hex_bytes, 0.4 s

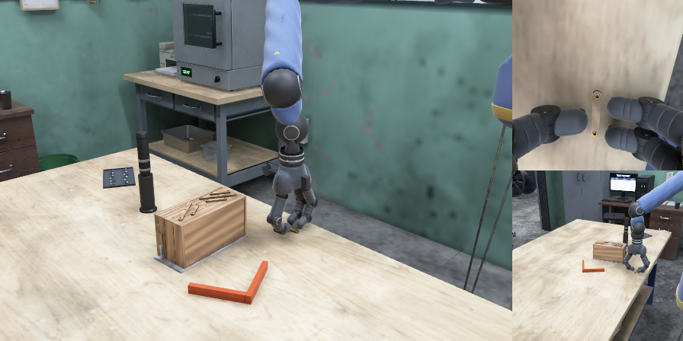R 91 585 1098, 3 100 3, 66 -4 75, 16, tips 0 -21 158, 15 18 160, -15 18 160. Base. Camera 593, 0 37 93, 100 0 0

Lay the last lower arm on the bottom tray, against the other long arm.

7FA7FC837800800800EA38008198088007F48068007EF802800800800
